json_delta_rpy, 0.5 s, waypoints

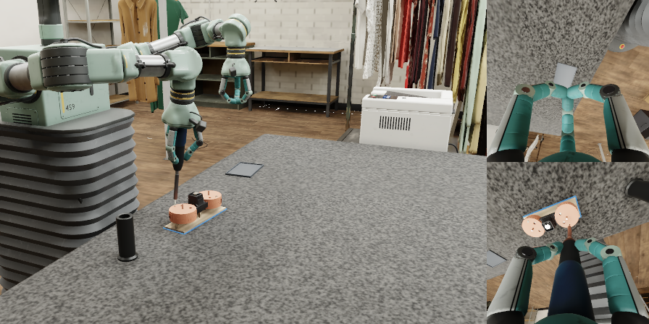R 470 -60 202, -15 10 -98, -84 -53 8, 22, tips 0 -16 146, 19 10 146, -16 10 146. L 451 340 269, -1 0 -100, -67 -74 0, 0, tips 0 7 133, 7 -4 133, -6 -4 133. Base. Camera 1097 -1095 555, -38 88 -30, 92 40 0

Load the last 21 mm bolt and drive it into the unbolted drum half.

{"right": {"position": {"x": -0.6, "y": -1.0, "z": -4.2}, "rotation": {"roll": 0.0, "pitch": 0.0, "yaw": -0.1}, "grip": 0.05, "thumb": {"thumb_x": 0.0, "thumb_y": 23.9, "thumb_z": -14.0}, "index": {"index_x": -33.0, "index_y": -17.0, "index_z": -24.0}, "middle": {"middle_x": 30.1, "middle_y": -16.9, "middle_z": -22.0}}, "left": {"thumb": {"thumb_x": 0.0, "thumb_y": -4.0, "thumb_z": -2.7}, "index": {"index_x": -5.1, "index_y": 3.3, "index_z": -4.0}, "middle": {"middle_x": 5.4, "middle_y": 3.0, "middle_z": -3.8}}, "base": {"forward": 0.1, "left": 0.1, "turn_left": 0.0}}
